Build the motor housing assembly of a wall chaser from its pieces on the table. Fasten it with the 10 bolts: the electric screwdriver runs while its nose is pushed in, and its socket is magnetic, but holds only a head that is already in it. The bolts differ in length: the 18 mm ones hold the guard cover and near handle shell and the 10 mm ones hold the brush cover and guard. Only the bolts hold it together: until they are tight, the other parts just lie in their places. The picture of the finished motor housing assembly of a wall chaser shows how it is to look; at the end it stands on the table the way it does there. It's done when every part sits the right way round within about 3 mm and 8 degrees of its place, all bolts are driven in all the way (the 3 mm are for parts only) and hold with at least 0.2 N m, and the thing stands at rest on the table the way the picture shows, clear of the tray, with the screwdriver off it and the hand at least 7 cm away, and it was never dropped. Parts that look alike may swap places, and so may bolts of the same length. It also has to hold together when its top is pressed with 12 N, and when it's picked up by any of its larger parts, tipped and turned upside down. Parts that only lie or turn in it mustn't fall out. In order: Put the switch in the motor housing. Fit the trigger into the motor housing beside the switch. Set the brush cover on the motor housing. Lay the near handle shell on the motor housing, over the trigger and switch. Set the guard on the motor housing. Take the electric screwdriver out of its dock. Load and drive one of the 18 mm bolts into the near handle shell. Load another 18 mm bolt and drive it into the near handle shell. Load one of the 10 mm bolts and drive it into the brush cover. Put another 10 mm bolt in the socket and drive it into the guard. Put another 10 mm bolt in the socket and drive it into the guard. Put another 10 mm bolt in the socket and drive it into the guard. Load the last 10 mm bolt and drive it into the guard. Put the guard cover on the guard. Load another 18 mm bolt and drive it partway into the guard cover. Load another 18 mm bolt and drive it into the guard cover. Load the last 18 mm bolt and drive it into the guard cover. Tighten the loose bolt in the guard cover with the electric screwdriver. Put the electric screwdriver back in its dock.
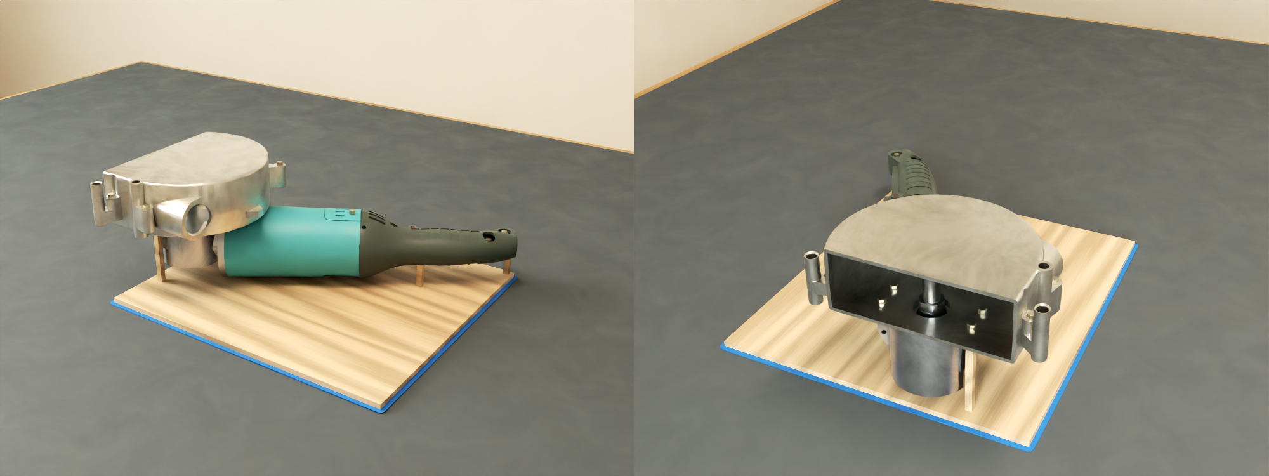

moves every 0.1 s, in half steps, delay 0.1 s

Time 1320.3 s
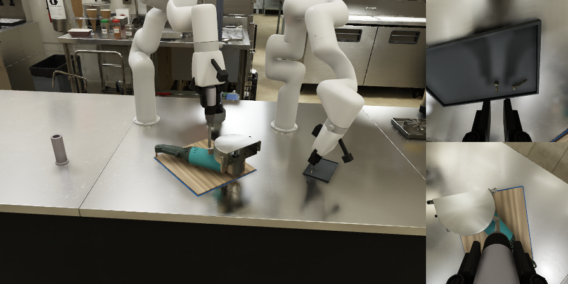C529 R500595491510598483411501455038e454532600 L599657503479595522428500431015e585531568

R502472501
R501472498
R500478500
R500482500
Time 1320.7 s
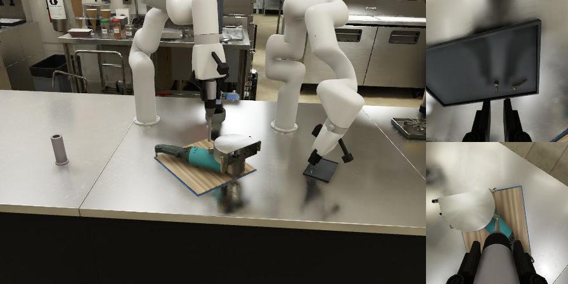C529 R501590491509598483411501455038e453531600 L599657503479595522428500431015e585531568

hold
hold
hold
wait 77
L500502500500500500496
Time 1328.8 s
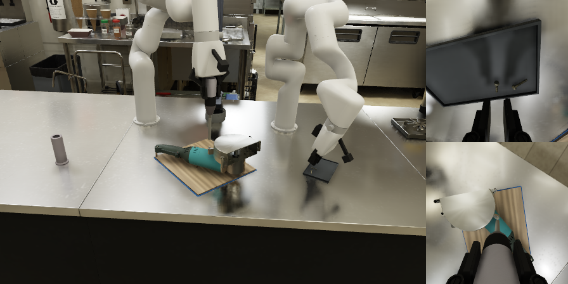C529 R501590491509598484411501455038e453531600 L599657503479595522428500431015e585531568

L500504500
L499506502
L499508502
L499510502
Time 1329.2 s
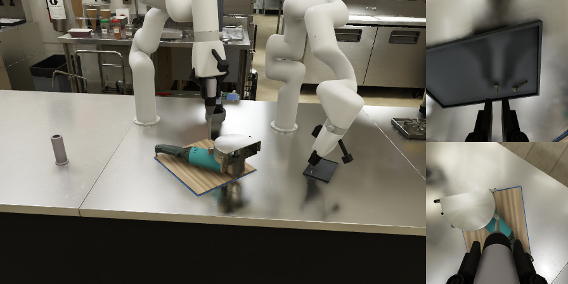C529 R501590491509598484411501455038e453531600 L599658504479595522428500431011e585531567

L500510500
L500510500
L500510500
L497510501
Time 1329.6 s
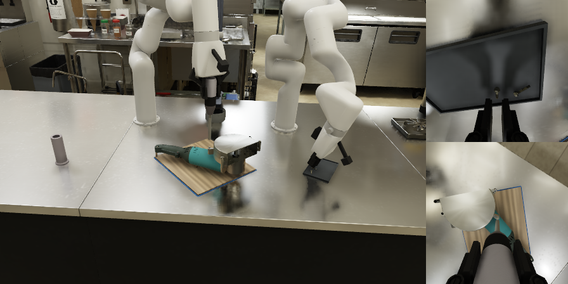C529 R501590491509598484411501455038e453531600 L599660504479595522428500431011e584532565

L498508499
L500506500
L503506499
L500506500
